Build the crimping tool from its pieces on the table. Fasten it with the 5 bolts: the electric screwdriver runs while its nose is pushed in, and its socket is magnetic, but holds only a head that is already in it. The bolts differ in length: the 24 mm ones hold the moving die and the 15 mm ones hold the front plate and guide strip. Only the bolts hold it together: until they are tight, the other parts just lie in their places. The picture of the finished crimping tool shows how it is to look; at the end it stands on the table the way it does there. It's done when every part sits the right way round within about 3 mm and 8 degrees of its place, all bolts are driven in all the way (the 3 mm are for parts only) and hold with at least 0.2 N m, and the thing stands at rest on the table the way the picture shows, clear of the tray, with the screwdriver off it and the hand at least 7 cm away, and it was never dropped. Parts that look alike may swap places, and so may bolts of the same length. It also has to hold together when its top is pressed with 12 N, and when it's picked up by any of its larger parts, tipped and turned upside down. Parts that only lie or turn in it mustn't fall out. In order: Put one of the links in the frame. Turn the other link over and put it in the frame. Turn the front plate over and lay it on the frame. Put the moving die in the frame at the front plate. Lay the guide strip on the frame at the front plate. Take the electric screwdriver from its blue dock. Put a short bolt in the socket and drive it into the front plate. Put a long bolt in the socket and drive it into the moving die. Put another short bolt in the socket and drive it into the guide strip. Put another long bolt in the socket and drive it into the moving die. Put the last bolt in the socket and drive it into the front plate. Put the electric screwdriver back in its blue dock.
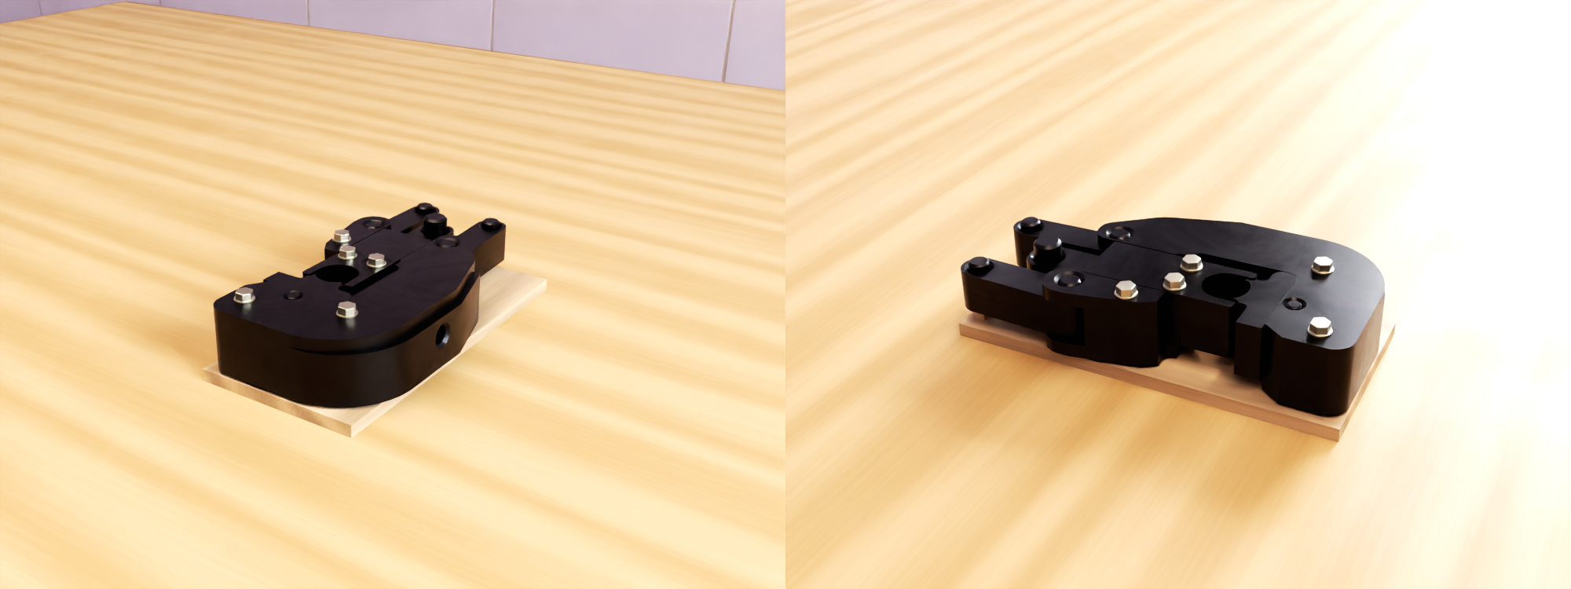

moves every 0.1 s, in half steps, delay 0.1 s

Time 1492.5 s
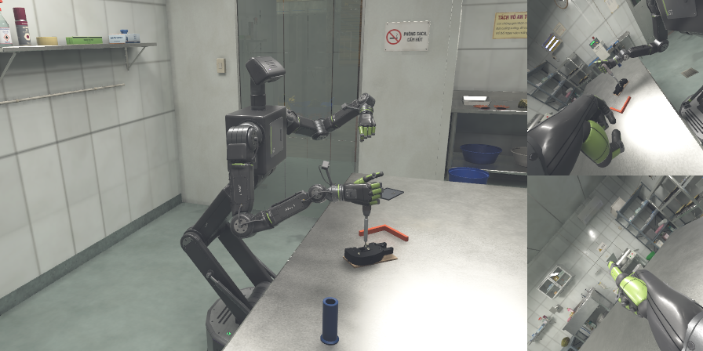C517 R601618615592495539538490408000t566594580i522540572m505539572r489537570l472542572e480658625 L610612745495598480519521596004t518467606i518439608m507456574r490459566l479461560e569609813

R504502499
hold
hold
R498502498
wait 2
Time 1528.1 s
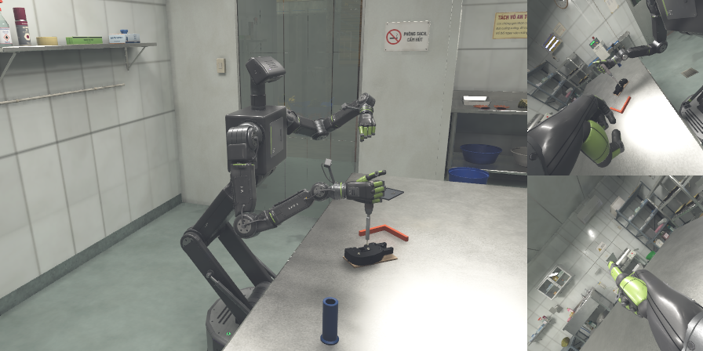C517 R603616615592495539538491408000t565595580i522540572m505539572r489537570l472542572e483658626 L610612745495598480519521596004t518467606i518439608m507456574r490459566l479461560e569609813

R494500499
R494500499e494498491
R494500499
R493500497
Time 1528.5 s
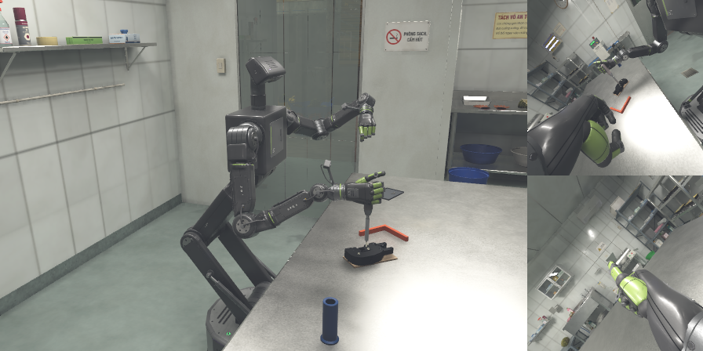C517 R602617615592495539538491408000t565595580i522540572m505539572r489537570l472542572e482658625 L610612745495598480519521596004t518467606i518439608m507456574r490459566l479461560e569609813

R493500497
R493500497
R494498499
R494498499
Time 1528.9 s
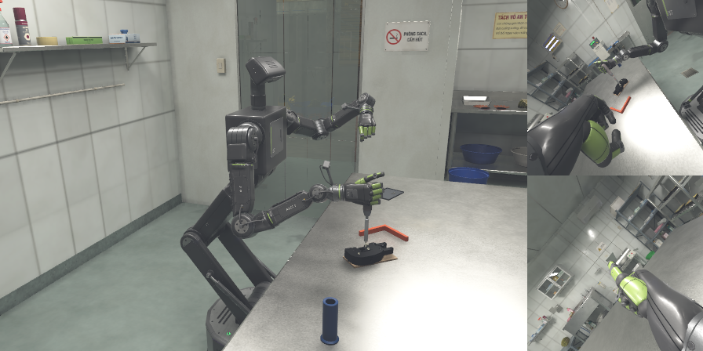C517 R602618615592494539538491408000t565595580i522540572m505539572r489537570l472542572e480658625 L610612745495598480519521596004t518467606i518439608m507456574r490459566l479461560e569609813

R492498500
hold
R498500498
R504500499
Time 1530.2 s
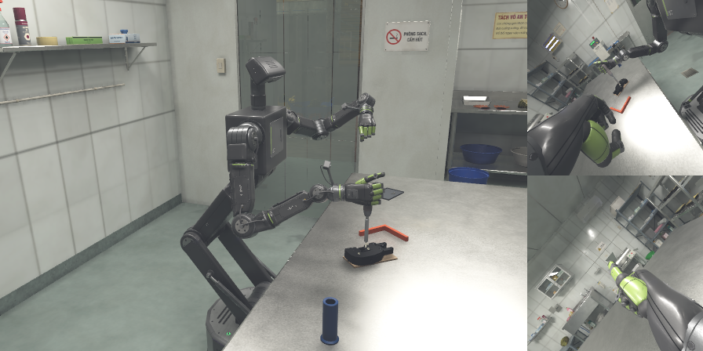C517 R602618615592495539538490408000t565595580i522540572m505539572r489537570l472542572e481658625 L610612745495598480519521596004t518467606i518439608m507456574r490459566l479461560e569609813

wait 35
R498498498
R496500499
R496502499
R498504498
R498504498
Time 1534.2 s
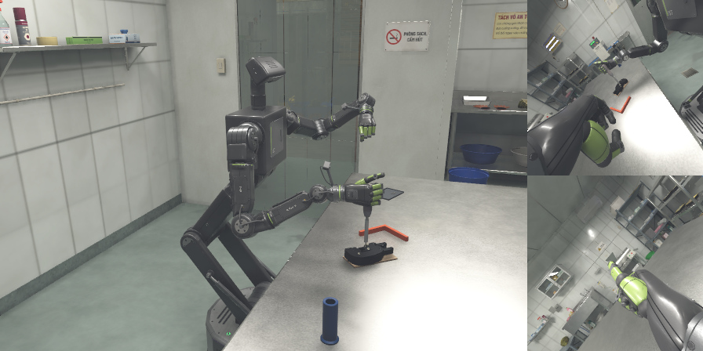C517 R602619615592495539538490408000t565595580i522540572m505539572r489537570l472542572e481658625 L610612745495598480519521596004t518467606i518439608m507456574r490459566l479461560e569609813

R498502500
R498502500
R498502498
R498502498
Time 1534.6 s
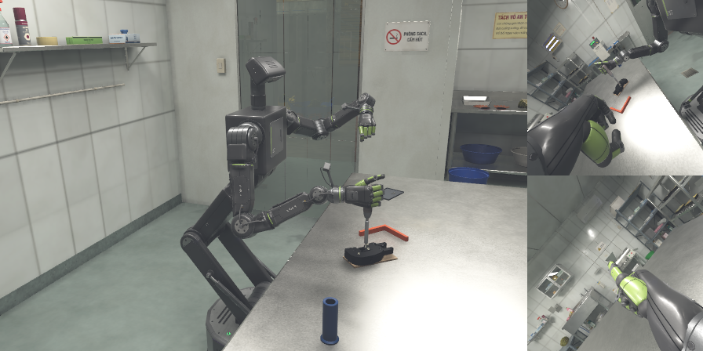C517 R602620615592495539538490408000t565595580i522540572m505539572r489537570l472542572e480659626 L610612745495598480519521596004t518467606i518439608m507456574r490459566l479461560e569609813

R498502498
R498502500
R498502500
R498502498
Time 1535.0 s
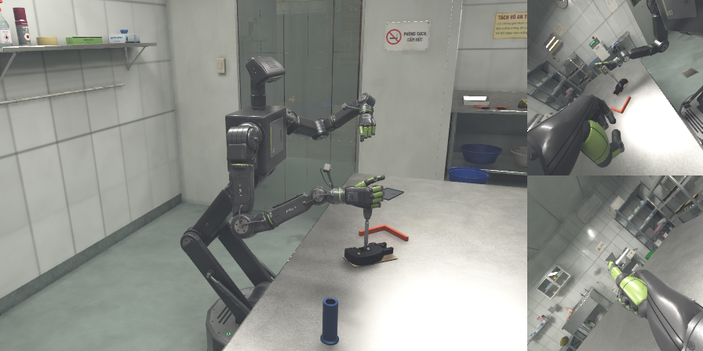C517 R602621615592495539538490408000t565595580i522540572m505539572r489537570l472542572e480659626 L610612745495598480519521596004t518467606i518439608m507456574r490459566l479461560e569609813

R498502498
R498502498
R498502500
hold
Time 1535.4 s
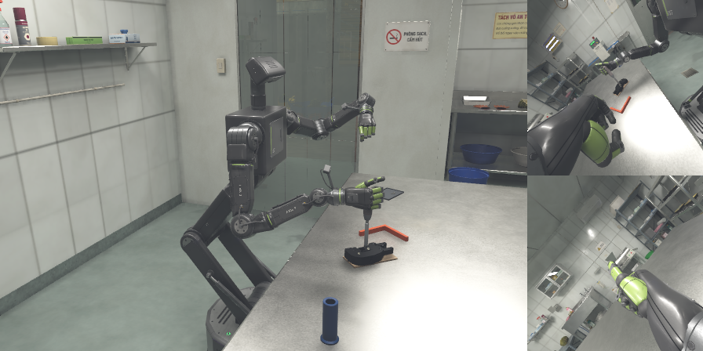C517 R602622615592495539538490408000t565595580i522540572m505539572r489537570l472542572e480659627 L610612745495598480519521596004t518467606i518439608m507456574r490459566l479461560e569609813

hold
hold
R498498498
hold
hold
R496498499
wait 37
Ri500501499m500501500r500501500
Rm500501499r500501499
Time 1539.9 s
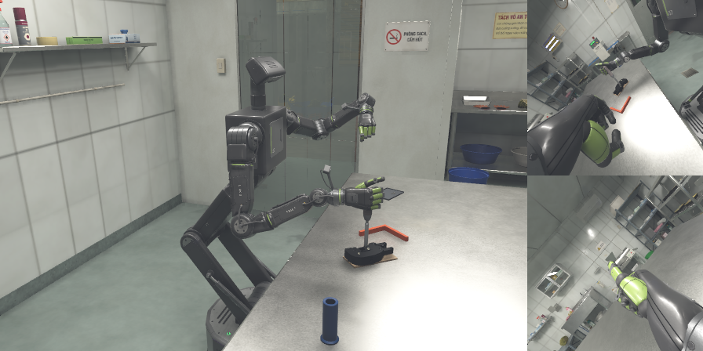C517 R602622615592495539538490408000t565595580i522540572m505539572r489537571l472542572e480659627 L610612745495598480519521596004t518467606i518439608m507456574r490459566l479461560e569609813

Ri500501498
hold
R498500498i501501495m500501495r499501495l500499498
R498502498i501501494m500501493r499501494
R498504498502500500500
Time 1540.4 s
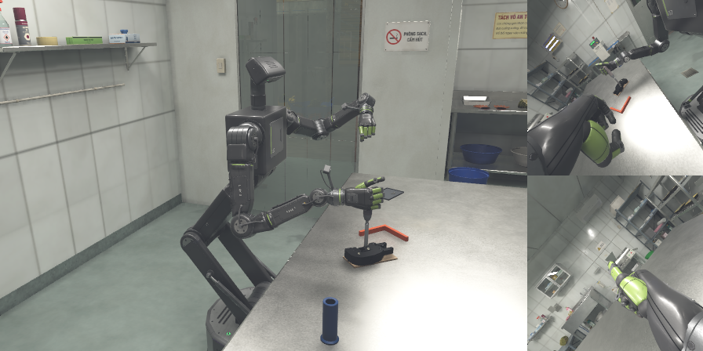C517 R602622615592495539538490408000t565595580i522540572m505539572r489537571l472542572e480659627 L610612745495598480519521596004t518467606i518439608m507456574r490459566l479461560e569609813

Ri500501495
R496506499l500500498
R496506499500500498500
R497508497502500498500
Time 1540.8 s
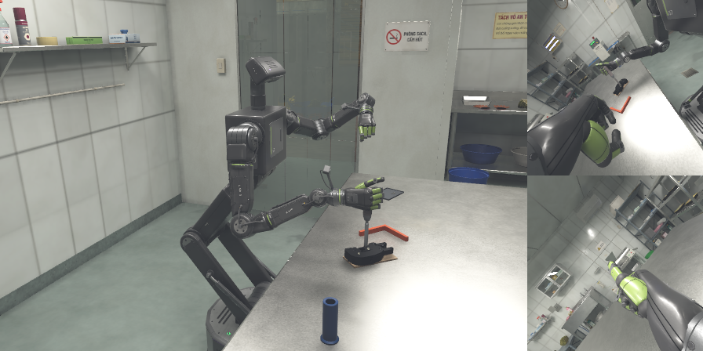C517 R602622615592495539538490408000t565595580i522540571m505539571r488537570l472542571e480659627 L610612745495598480519521596004t518467606i518439608m507456574r490459566l479461560e569609813

R497508497
R498508498
R498510498
hold
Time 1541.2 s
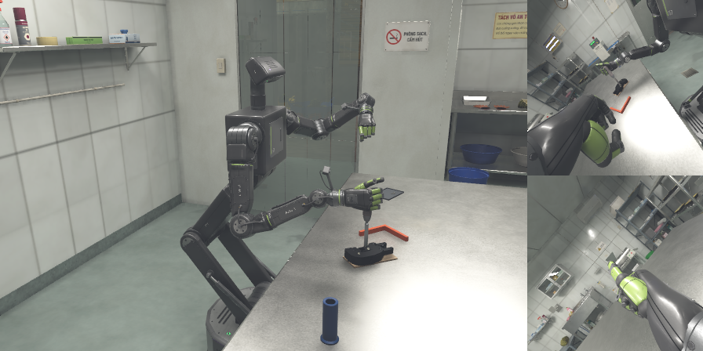C517 R602623615592495539538490408000t565595580i522540571m505539571r488537570l472542571e479659627 L610612745495598480519521596004t518467606i518439608m507456574r490459566l479461560e569609813

R500510498
R500512498
hold
R497512497
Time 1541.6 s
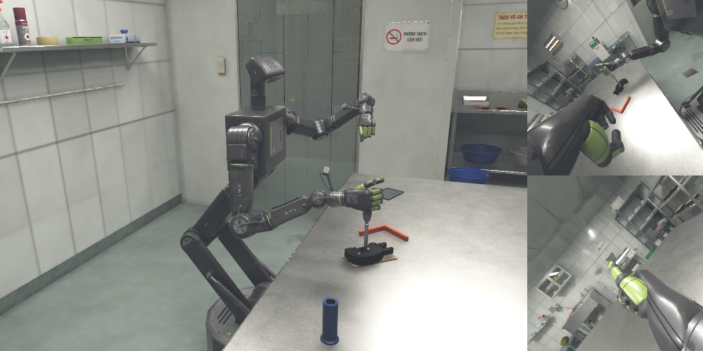C517 R602623615592495539538490408000t565595580i522540571m505539571r488537570l472542571e479659627 L610612745495598480519521596004t518467606i518439608m507456574r490459566l479461560e569609813

R499514496
R499514496
hold
R499514496
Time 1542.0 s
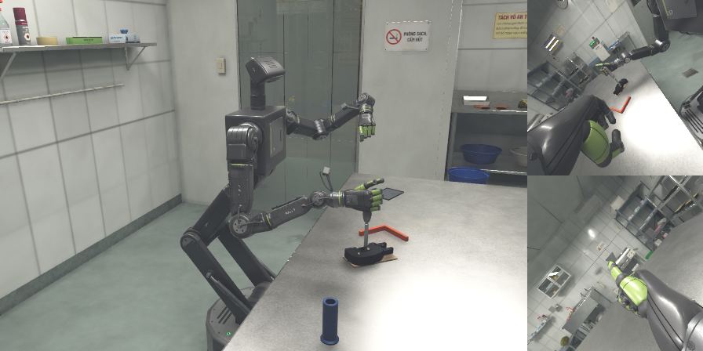C517 R602623615592495539538490408000t566595580i522540571m505539571r488537570l472542571e479659627 L610612745495598480519521596004t518467606i518439608m507456574r490459566l479461560e569609813

R499516496
R500516498
R500518498
hold
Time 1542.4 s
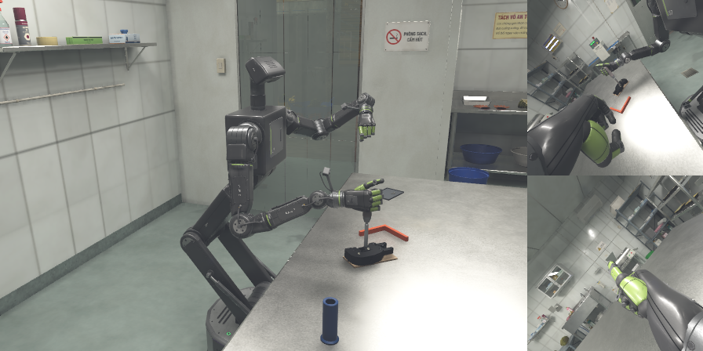C517 R602624615592495539538490408000t566594580i522540571m505539571r488537570l472542571e479659628 L609612745496598480519521596004t518467606i518439608m507456574r490459566l479461560e569609813

R499518496
hold
hold
hold
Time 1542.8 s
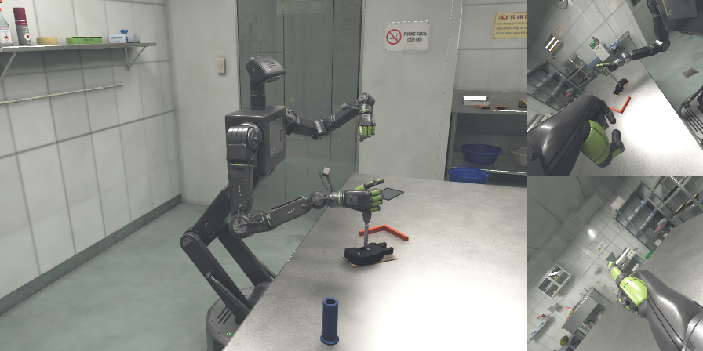C517 R602624615592495539539490408000t566594580i522540571m505539571r488537570l472542571e479659628 L609612745495598480519521596004t518467606i518439608m507456574r490459566l479461560e569609813

hold
hold
hold
hold
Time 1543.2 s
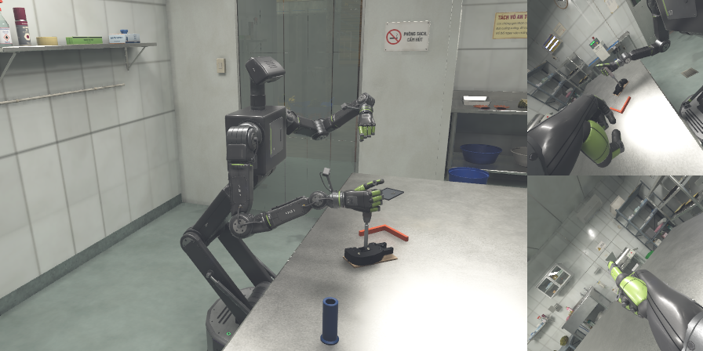C517 R602624615592495539538490408000t566594580i522540571m505539571r488537570l472542571e479659628 L609612745495598480519521596004t518467606i518439608m507456574r490459566l479461560e569609813

hold
hold
hold
hold
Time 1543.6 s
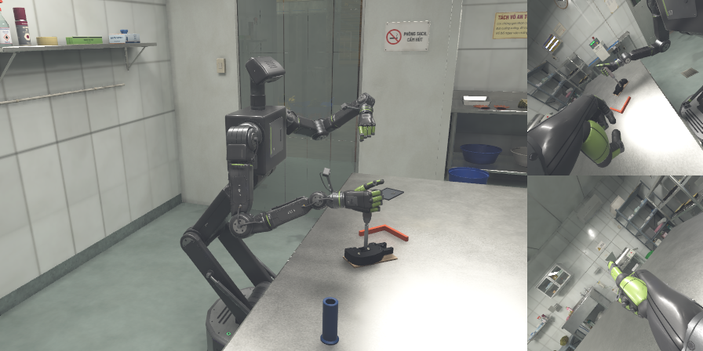C517 R602624615592495539538490408000t566594580i522540571m505539571r488537570l472542571e479659628 L610612745495598480519521596004t518467606i518439608m507456574r490459566l479461560e569609813

hold
hold
hold
hold
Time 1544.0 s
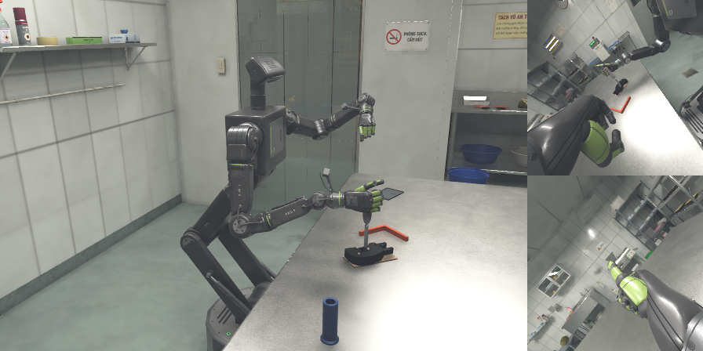C517 R602624615592495539539490408000t566595580i522539571m505538571r488537570l472541571e479659628 L610612745495598480519521596004t518467606i518439608m507456574r490459566l479461560e569609813

Ri500501495m500502494r500502495
hold
hold
hold
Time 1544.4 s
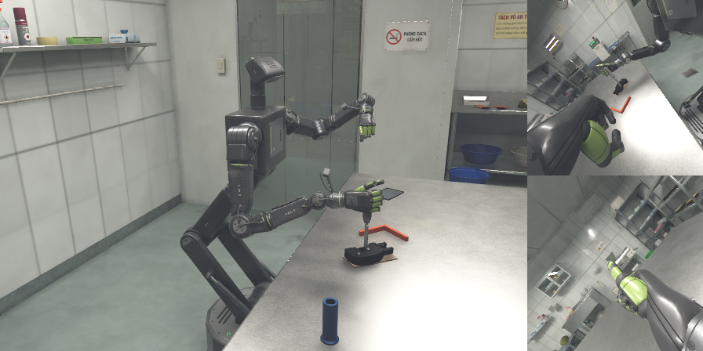C517 R602624615592495539539490408000t566594580i522539571m505538571r489537570l472542571e479659628 L610612745495598480519521596004t518467606i518439608m507456574r490459566l479461560e569609813

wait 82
R497506497m500502495
R498496498502500500500i500501496
R498482498500500500500r500501496
R497466503500500502500
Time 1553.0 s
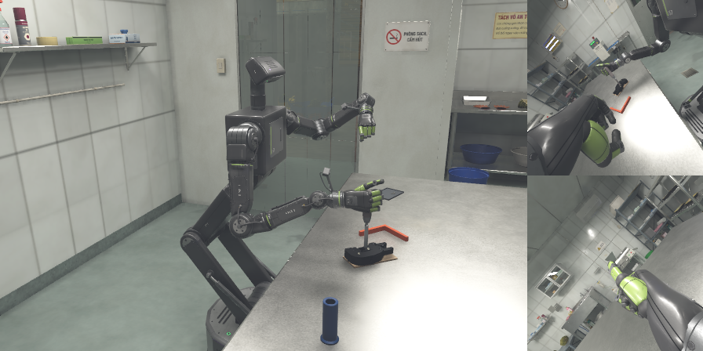C517 R602623615592495539538491408000t566594580i522539571m505539571r489537570l472542571e479659627 L610612745495598480519521596004t518467606i518439608m507456574r490459566l479461560e569609813

R488454521498498502500
R473466555498498509500m500502496e495500505
R462490576503494512500
R457514575510490510500
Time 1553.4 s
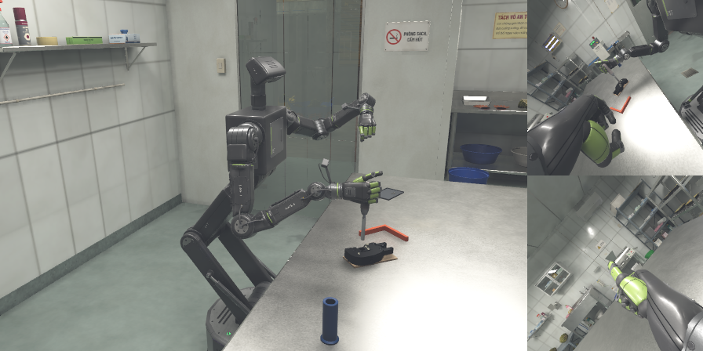C517 R600618620592498540539491409000t565595580i521539571m505539571r489537570l472542571e479659627 L610612745495598480519521596004t518467606i518439608m507456574r490459566l479461560e569609813

R460528560514490509500
R468528542513490505500
R479518525509492502500
R488508511
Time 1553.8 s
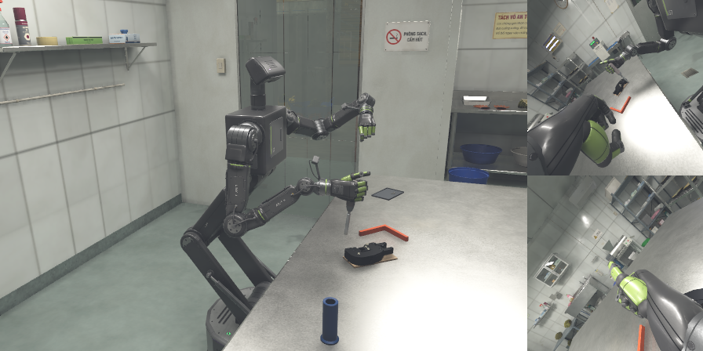C517 R591623635589500546546503411000t565595580i521539571m505539571r489537570l472542571e470661634 L610612745495598480519521596004t518467606i518439608m507456574r490459566l479461560e569609813

hold
hold
hold
hold
hold
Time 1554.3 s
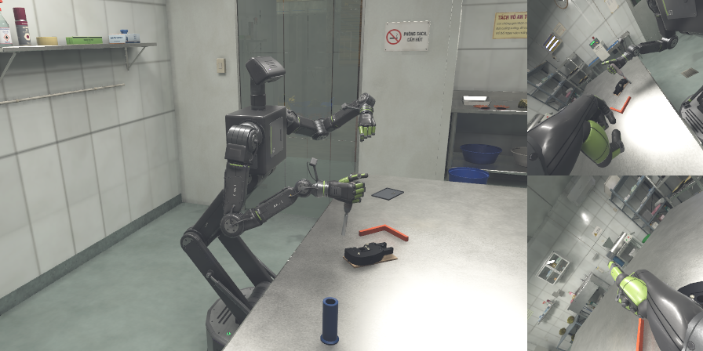C517 R590624636588499547547503412000t565595580i521539571m505539571r489537570l472542571e469661634 L610612745495598480519521596004t518467606i518439608m507456574r490459566l479461560e569609813

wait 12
R498498498
R500512498500500502500
R502532498
R502540498
R499538496
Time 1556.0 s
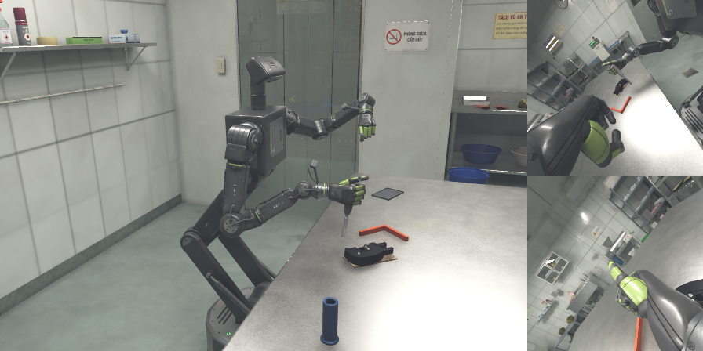C517 R591628636588500547547504412000t565595580i521539571m505539571r489537570l472542571e468661636 L610612745495598480519521596004t518467606i518439608m507456574r490459566l479461560e569609813

R499526496
R500514498
R498506500
R496504499
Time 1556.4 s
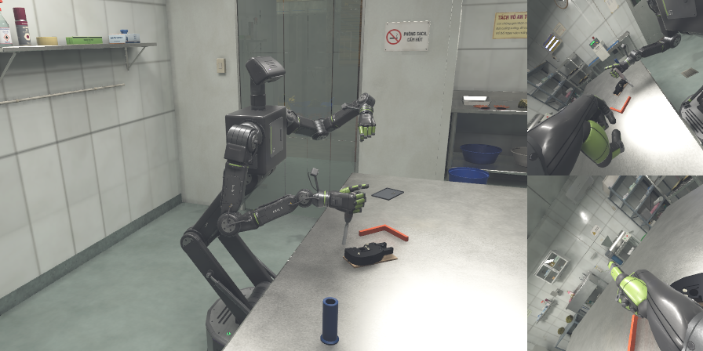C517 R591633635588499547547504412000t565595580i521539571m505539571r489537570l472542571e466661637 L610612745495598480519521596004t518467606i518439608m507456574r490459566l479461560e569609813

hold
R498500498500500502500i501501497
hold
hold
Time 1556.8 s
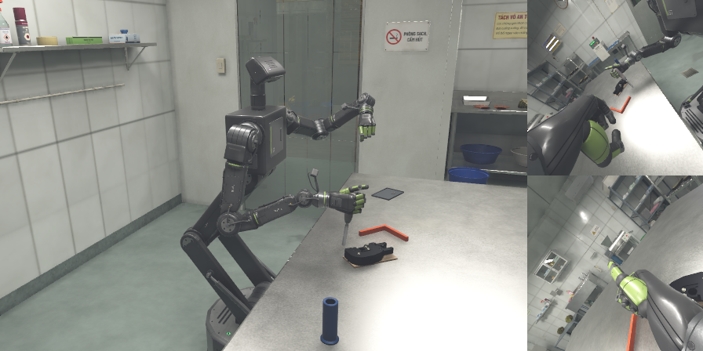C517 R591634635588500547547504412000t565595580i522539571m505539571r489537570l472542571e466661637 L610612745495598480519521596004t518467606i518439608m507456574r490459566l479461560e569609813

R498500498
Ri500501496
R498500498500500500500t499501500i500502497m500502497r500502497l500500499
Ri500506505m500505504r500505503l500502500
Ri500511511m500513515r499513513l499505502
Ri500516514m500519519r499515515l499507502
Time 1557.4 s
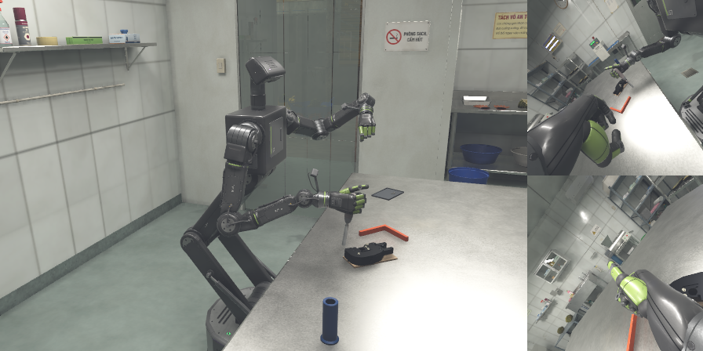C517 R591634635588500547547504412000t566594580i522544577m504543577r488541575l472544573e466661637 L610612745495598480519521596004t518467606i518439608m507456574r490459566l479461560e569609813

Ri500514511m500518516r500512512
Rt498501500m500510508r500507506l500504500
Ri500504502m500503502r500504502l499504500
R498500498l499504500
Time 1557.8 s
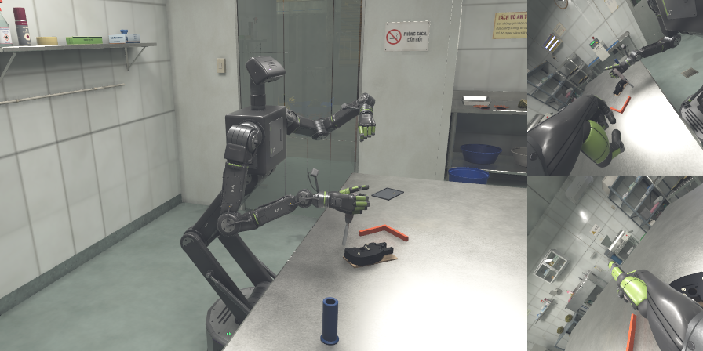C517 R591634635588500547547504412000t565595580i522558587m505560592r488554587l471550575e466661637 L610612745495598480519521596004t518467606i518439608m507456574r490459566l479461560e569609813

hold
R495500497502500500500
R493500497506500499500
R491500496506500501500t499501499
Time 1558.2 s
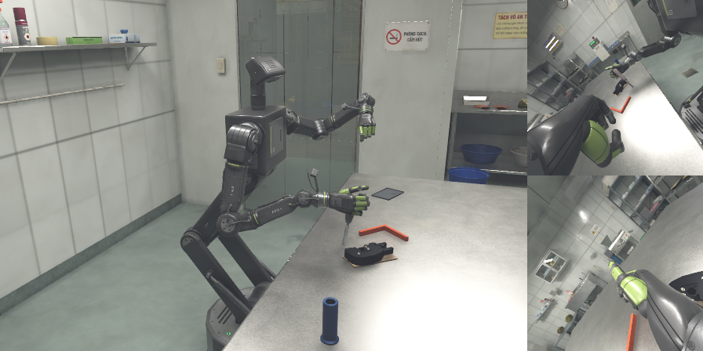C517 R591634635588499547547505412000t564596580i522558588m505559592r488555587l470553576e466661637 L610612745495598480519521596004t518467606i518439608m507456574r490459566l479461560e569609813

R491500496506500501500l500499499
R493500495506502499500
R493500495506502499500l500498499
R491500496506500501500l500498499
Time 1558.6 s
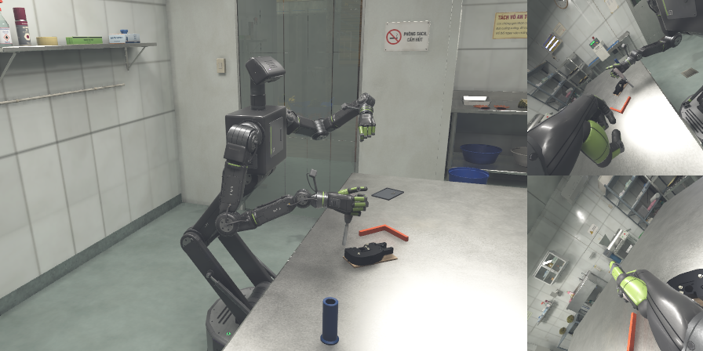C517 R590634635588498547547508412000t564596579i522558588m505559592r488555587l470553576e465661638 L610612745495598480519521596004t518467606i518439608m507456574r490459566l479461560e569609813

R491500498506500501500t500500501
Rl500498498
hold
R498500498i500496493m500496492r500496492l500499499
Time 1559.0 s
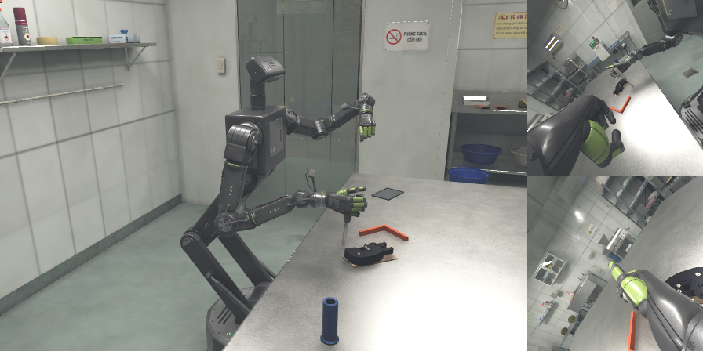C517 R589634634588497547547510412000t565595580i522558588m505559592r488555587l470551576e464661638 L610612745495598480519521596004t518467606i518439608m507456574r490459566l479461560e569609813

Ri500494490m500493488r500494489l501500500
Ri500494490m500493488r500494489
Ri500494489m500493488r500494488
Rt499500500i501500500m500496492r499500500
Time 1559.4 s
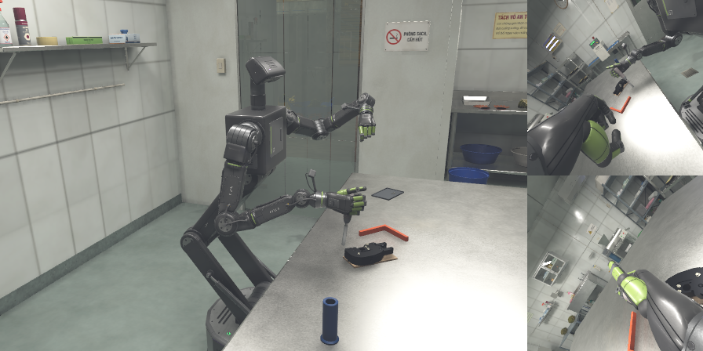C517 R589634634588497547547510412000t565595580i522552578m505552578r488549576l471551576e464661638 L610612745495598480519521596004t518467606i518439608m507456574r490459566l479461560e569609813

Ri501500500m500500501r500500499
Ri500500499m501500500r500500499l500499499
Ri499500499m500500499r501500499
Rm500500499r500500499
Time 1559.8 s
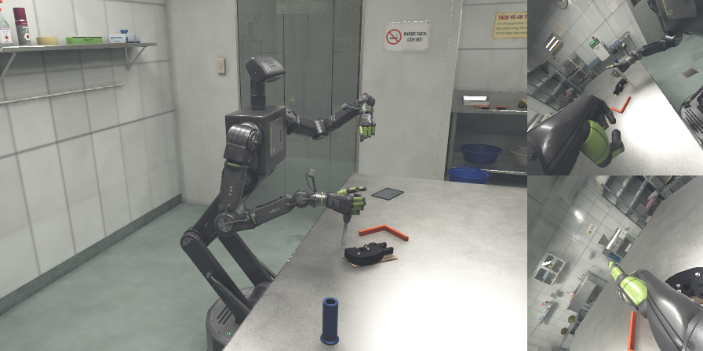C517 R589634634588497547547510412000t565595580i523552578m505550578r488548577l471551576e464661638 L610612745495598480519521596004t518467606i518439608m507456574r490459566l479461560e569609813

Ri500500499r500500499l500499499
Rm500500499
hold
hold
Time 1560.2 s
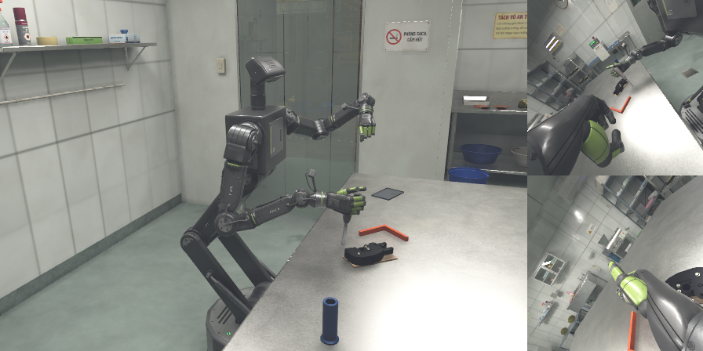C517 R589634634588497547547510412000t565595580i522552578m505551578r488549577l471550575e464661638 L610612745495598480519521596004t518467606i518439608m507456574r490459566l479461560e569609813

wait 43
R498496498
R498488500e502500491
R498472500502500500500
R498452498
R497442497
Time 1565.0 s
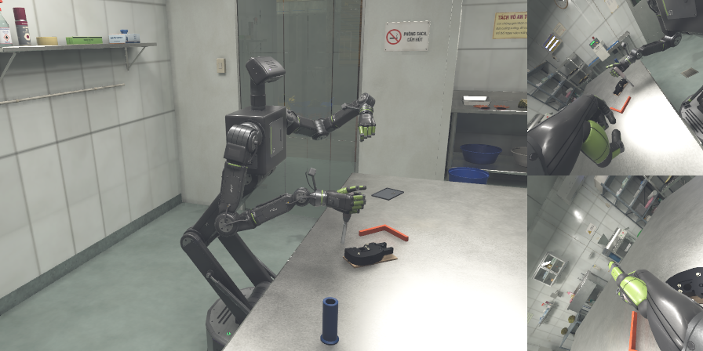C517 R589630635588496547547511412000t565595580i522552578m505550578r488549577l471550575e466661636 L610612745495598480519521596004t518467606i518439608m507456574r490459566l479461560e569609813

R498446498
R498458498
R498476498
hold
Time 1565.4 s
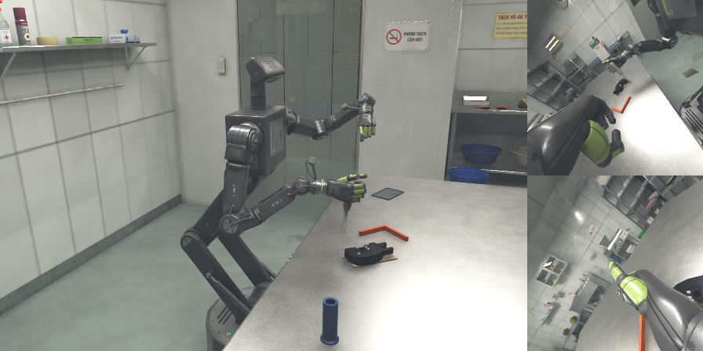C517 R589620634588496547547511412000t565595580i522552578m505550578r488549577l471550575e470660633 L610612745495598480519521596004t518467606i518439608m507456574r490459566l479461560e569609813

hold
hold
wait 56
R502494502 L500502500502498500500
R512484506500496502500 L510518500502496500500
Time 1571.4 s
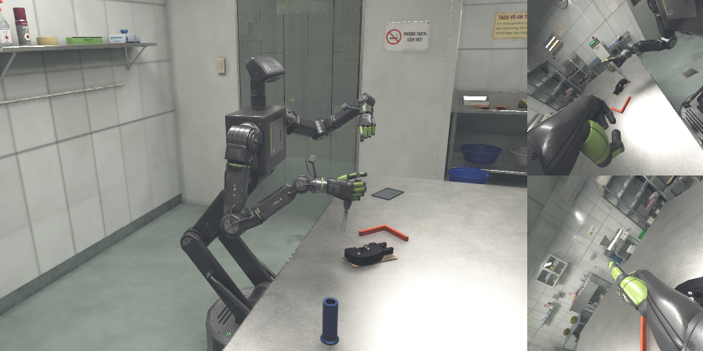C517 R589620634588496547547511412000t565595580i522552578m505550578r488549577l471550575e470661633 L610612745495598480518521596004t518467606i518439608m507456574r490459566l479461560e569609813

R521472512502492502500 L525538501502492500500
R531460520502488500500 L539562501502488500500
R543448525504486499500 L548578502504484499500
R554436531506482499500e590480462 L553586500504482499500
